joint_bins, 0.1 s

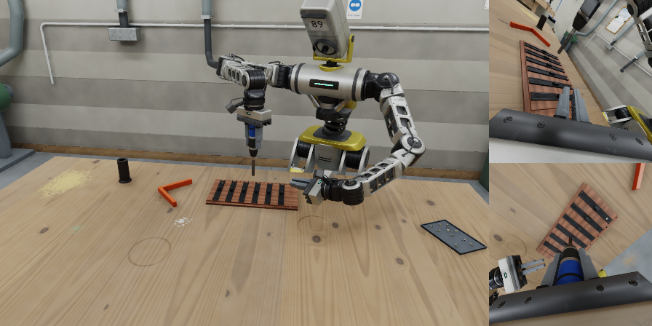R joints 104 19 -98 73 -76 91 68, 519 -85 203, -1 1 -100, -26 -97 0, 31. L joints 54 30 -65 60 -37 76 -74, 484 54 81, -23 -96 -18, -90 13 42, 7. Torso joints 343. Base. Camera 1491 454 623, -79 -46 -40, -51 86 1

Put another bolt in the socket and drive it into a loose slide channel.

124 129 127 115 126 127 114 50 132 139 121 134 127 127 159 19 128 128 128 128
